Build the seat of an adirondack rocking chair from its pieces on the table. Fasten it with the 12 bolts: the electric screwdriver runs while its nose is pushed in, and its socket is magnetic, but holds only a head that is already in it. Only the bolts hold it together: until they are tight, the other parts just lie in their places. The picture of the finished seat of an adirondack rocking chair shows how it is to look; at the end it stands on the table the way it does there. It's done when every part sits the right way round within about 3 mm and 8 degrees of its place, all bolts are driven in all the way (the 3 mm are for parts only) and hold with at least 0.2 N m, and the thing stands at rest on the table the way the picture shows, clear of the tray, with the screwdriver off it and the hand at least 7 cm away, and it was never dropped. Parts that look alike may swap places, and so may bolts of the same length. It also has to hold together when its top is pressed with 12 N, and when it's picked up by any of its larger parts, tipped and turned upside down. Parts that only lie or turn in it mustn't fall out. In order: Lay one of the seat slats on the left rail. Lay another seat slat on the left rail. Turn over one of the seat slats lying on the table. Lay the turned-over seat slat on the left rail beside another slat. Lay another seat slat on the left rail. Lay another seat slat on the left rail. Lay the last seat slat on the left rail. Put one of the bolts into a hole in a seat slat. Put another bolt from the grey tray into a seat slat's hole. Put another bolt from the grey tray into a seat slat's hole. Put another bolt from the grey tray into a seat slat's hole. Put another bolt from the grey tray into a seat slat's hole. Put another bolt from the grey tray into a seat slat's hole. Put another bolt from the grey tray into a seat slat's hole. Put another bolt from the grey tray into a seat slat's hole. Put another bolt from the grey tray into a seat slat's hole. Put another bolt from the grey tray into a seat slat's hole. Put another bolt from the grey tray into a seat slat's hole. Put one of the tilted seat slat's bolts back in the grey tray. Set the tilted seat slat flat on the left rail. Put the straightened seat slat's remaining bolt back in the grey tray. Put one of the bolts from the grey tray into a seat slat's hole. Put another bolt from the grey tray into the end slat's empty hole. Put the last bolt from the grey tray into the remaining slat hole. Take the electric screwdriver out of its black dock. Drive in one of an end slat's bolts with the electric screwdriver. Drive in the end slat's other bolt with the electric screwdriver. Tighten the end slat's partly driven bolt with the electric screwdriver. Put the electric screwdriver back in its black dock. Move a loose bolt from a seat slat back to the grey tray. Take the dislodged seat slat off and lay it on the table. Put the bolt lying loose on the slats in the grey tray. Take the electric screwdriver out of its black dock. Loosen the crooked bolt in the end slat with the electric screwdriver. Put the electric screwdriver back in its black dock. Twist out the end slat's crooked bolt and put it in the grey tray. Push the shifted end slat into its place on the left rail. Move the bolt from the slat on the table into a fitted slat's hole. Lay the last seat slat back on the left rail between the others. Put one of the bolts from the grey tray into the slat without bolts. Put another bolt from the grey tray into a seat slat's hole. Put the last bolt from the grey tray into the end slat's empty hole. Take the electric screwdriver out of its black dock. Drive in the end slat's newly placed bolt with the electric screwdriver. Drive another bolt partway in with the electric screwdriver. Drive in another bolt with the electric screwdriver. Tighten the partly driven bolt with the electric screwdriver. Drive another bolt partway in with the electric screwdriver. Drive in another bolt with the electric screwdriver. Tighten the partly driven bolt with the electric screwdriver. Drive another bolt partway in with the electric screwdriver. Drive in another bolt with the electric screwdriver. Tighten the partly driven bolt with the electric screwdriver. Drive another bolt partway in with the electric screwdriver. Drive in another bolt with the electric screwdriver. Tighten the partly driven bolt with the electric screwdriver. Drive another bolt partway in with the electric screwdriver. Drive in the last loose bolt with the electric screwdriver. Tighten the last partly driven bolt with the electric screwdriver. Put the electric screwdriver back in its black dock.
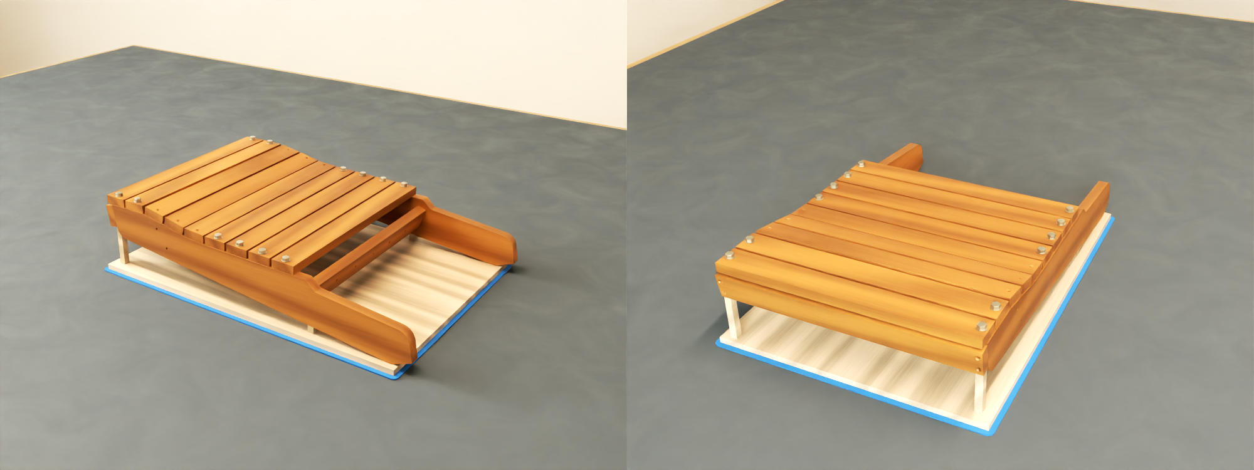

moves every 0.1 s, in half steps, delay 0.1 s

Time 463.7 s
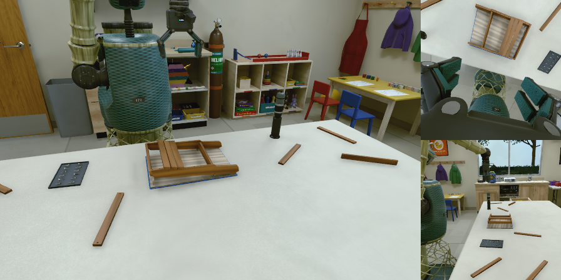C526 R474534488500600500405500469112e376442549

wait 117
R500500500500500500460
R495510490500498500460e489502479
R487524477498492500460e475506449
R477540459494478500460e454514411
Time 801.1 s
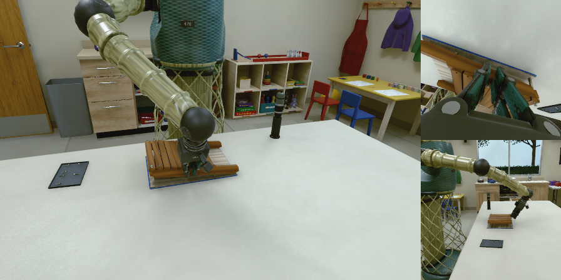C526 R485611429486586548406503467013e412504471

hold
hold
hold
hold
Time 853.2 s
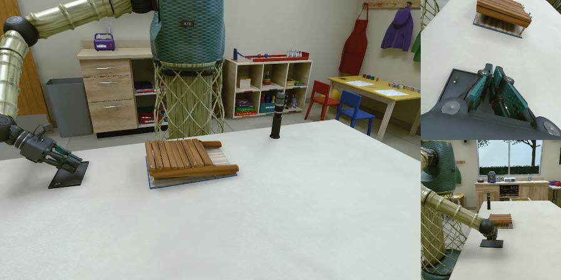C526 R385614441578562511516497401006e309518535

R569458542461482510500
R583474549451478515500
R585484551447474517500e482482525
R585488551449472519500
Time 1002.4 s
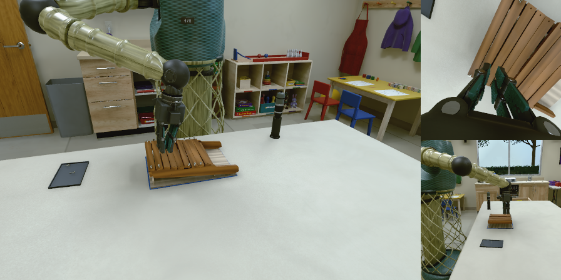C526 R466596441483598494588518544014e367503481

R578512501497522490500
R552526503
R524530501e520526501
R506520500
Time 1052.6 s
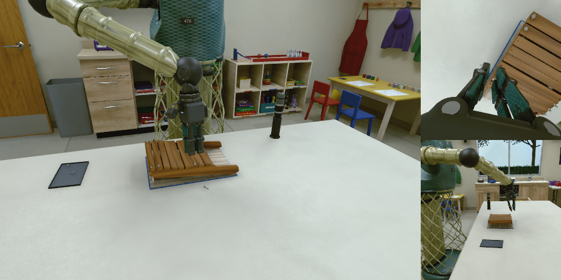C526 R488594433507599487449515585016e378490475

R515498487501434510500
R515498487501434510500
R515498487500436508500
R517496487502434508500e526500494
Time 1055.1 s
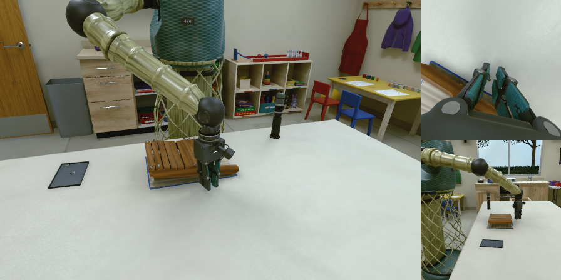C526 R500618423500600500418500442016e406503472

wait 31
R500502500
R500506502
R500510502
R500512500
R498512500
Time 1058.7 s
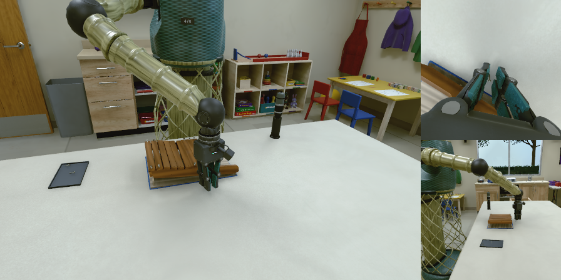C526 R500619423500600500418500442016e406504472

R498510500
R500508500
R502506502
R500506502
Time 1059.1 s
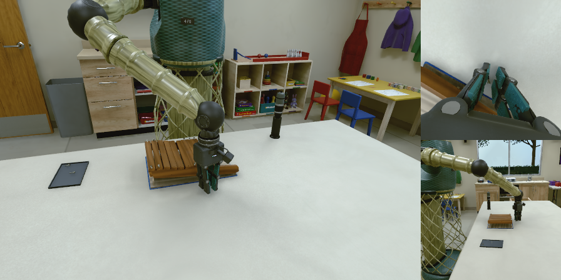C526 R500622423500600500418500442016e406506472

R500508500
R500508500
R500506502
R500506500
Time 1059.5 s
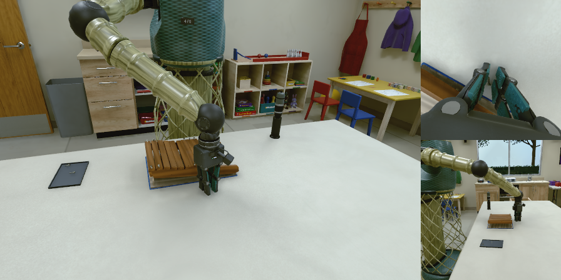C526 R500623423500600500418500442016e407507472

R500506500
R500500500
hold
hold
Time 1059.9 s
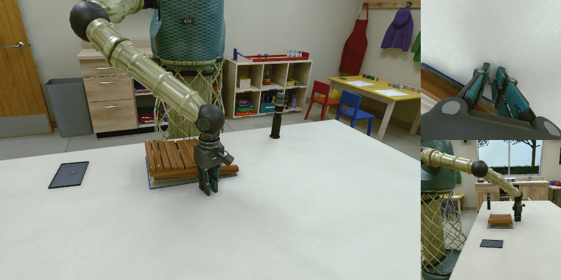C526 R500624423500600500418500442016e407507472

hold
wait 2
R500500500500500500484
hold
hold
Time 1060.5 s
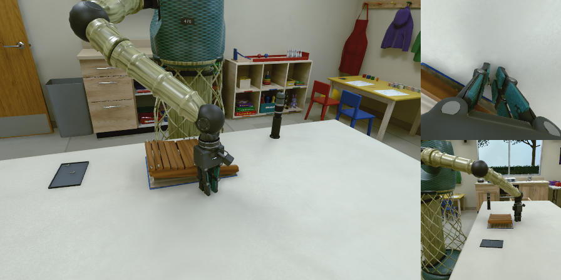C526 R500624423500600500418500442016e407507472

hold
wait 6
R500498500
R500488500
R498478498500504500500
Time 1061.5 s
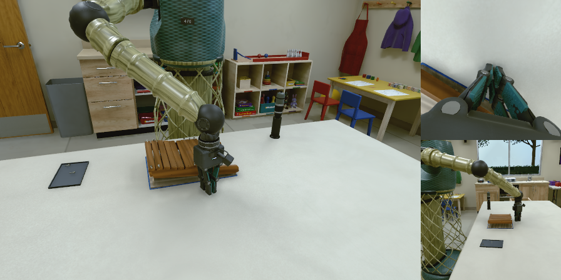C526 R500623423500600500418500442006e407507472

R496480498500524502500
R496488496502548502500
R496494494500562500500
R496496494500566500500
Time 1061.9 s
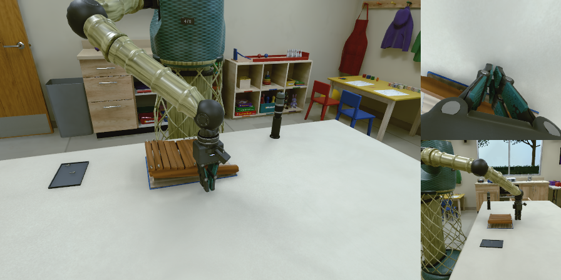C526 R499620422500600501407500464006e406504472

R496498496500568500500
R496498494500570500500
R494500494500568500500
R494500494500568500500
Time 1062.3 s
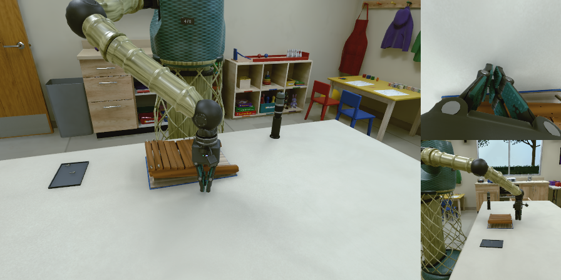C526 R498619421500600501401500514006e405504472

R494500496498568500500
R494498496498570500500e492506502
R494500494500568500500
R494502494500568500500
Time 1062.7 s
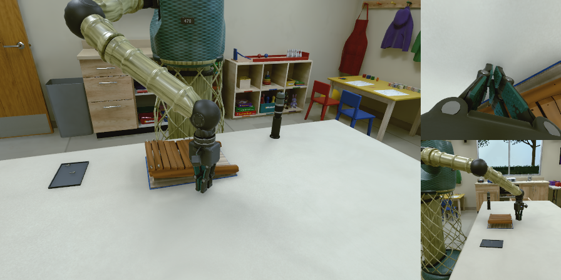C526 R496619420500600500421500561006e404504472

R494504496500568500500
R494502496500568500500
R496506496500560500500
R496510496500548500500
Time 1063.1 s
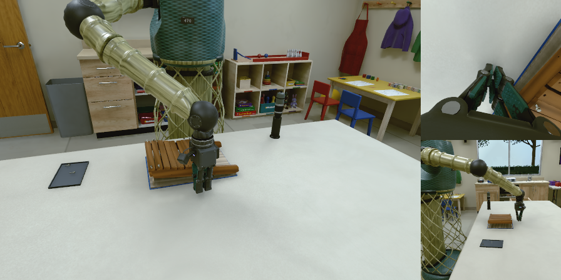C526 R495620419500600500460500592006e403505472

R498510498500528500500
hold
hold
hold
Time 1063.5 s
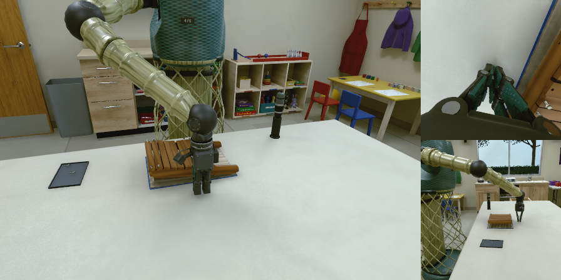C526 R495622419500600500477500597006e404506473

hold
R500500500
R500502500
R500504500
R502506500500502500500
R502506500
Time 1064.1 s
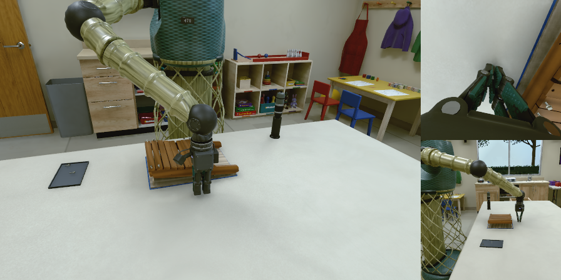C526 R495622419500600500477500597006e404507473

R500504500
R500504500
hold
R500502500
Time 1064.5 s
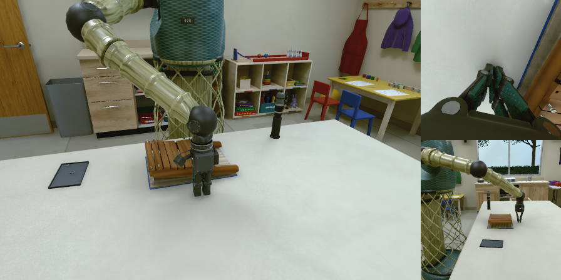C526 R495623419500600500477500597006e404507473

hold
hold
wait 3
R500500500500500500514
R500500500500500500508
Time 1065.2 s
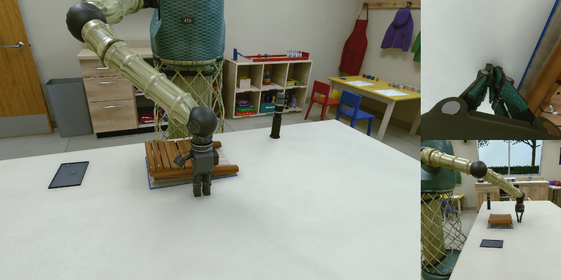C526 R495624418500600500477500597006e404508473

hold
hold
hold
hold
R502496502
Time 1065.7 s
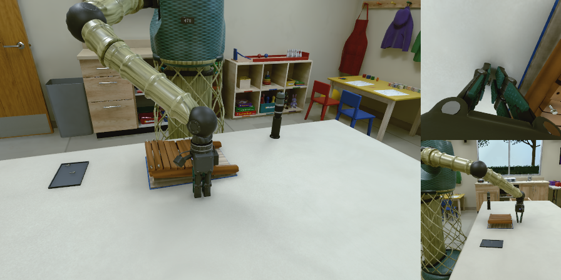C526 R495624418500600500477500597014e404508473

R502488502
R500480500
R500476500
R500480500
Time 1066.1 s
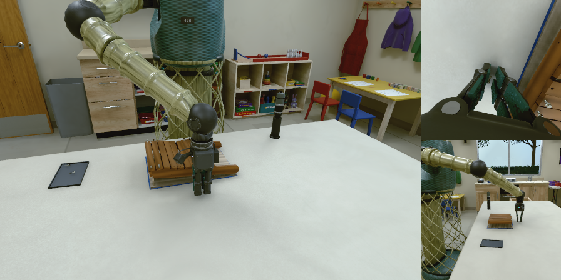C526 R495621419500600500477500597014e404506472

R500490500
hold
hold
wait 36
R500490500
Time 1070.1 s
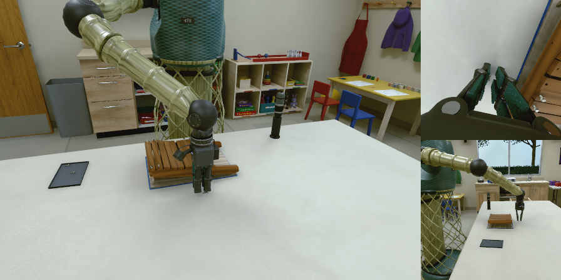C526 R495619419500600500477500597014e403505472

R500472500
R500456500498500506500
R500450502497498520500
R500450502494498530503
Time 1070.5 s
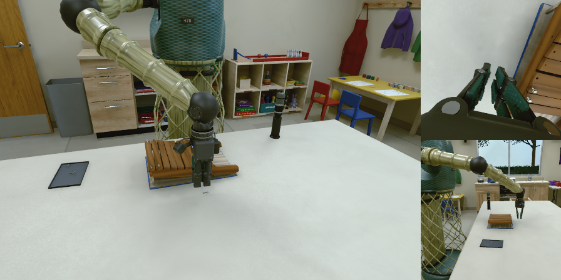C526 R494613418499600500478500597014e402501471

R502448498492500537500
R502450498494500538494
R504450500494500538500
R506464500494500534500
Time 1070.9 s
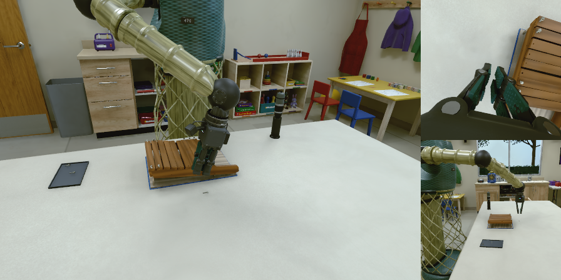C526 R494603418475597495477499597012e414490469

R506496502495500524500
R506534500497500516500
R500570500
R502578502e523560509
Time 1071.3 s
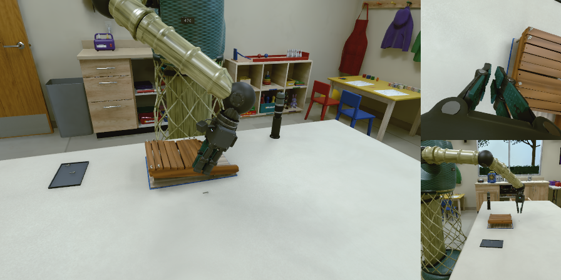C526 R496604418457590492477498597012e427489470

R500566502
R500540502
R500514500
R500504502
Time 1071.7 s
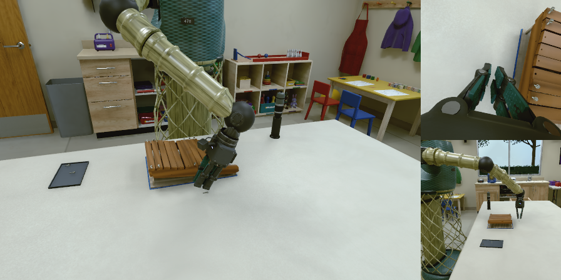C526 R496616418456590492477497597012e431500471

hold
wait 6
R500500500
hold
hold
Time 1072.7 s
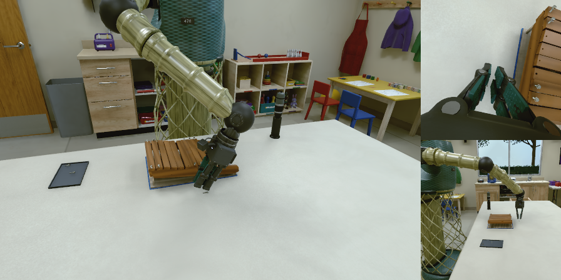C526 R496616419457590492477498597012e431500471

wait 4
R502502500498506508500
R504506502495514520500
R508508505494512528500
R510506503494506530500
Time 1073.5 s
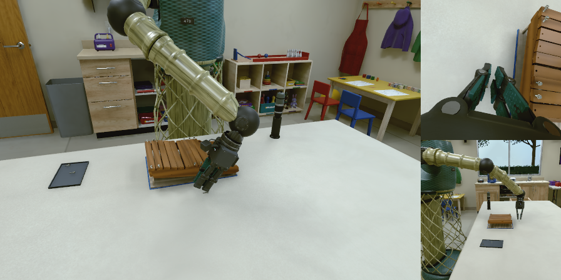C526 R496617419450587493482498598012e436502472

R508506503496500532500
R508506503496498534500
R510508501494498532500
R510508501494498528500
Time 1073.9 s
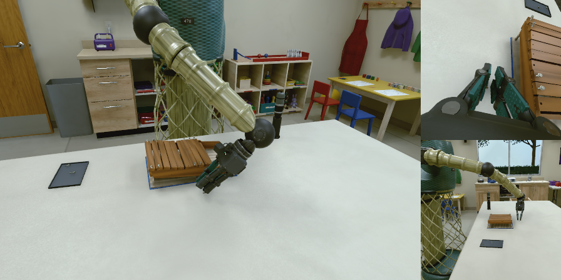C526 R498618419430571492485497599012e453509478

R506506502495500520500
R502506502
R500504500
R500504500
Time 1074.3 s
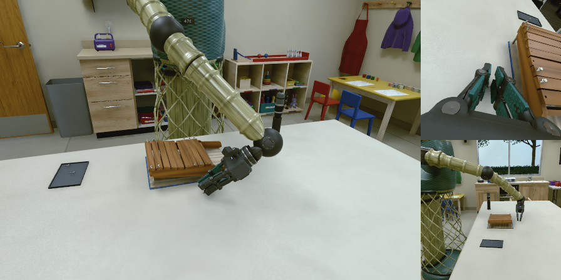C526 R499620419422562490486498599012e464516484

R500504500
hold
R500502502500498500489
hold
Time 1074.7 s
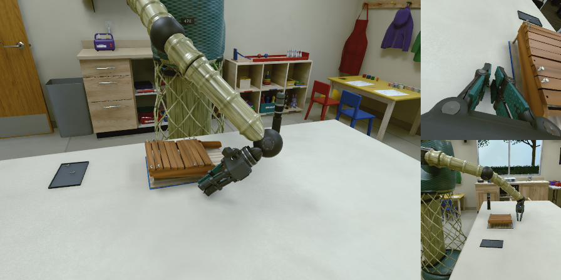C526 R499620419422562490485498599012e464516484

hold
R502502500
hold
hold
